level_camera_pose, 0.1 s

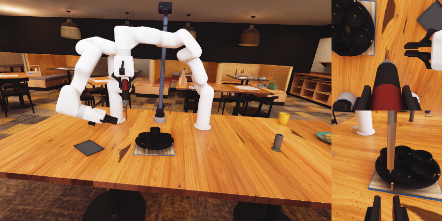R -284 351 881, 92 34 21, 22 0 -97, 14. L -210 150 890, 1 100 4, -99 2 -12, 37. Camera 488, 1 30 95, 100 -4 0
R429588470592534521522500403014 L447537472501600504401502488037

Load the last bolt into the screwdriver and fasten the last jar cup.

R421583468592534521522500403054 L459539472502600504401502488000
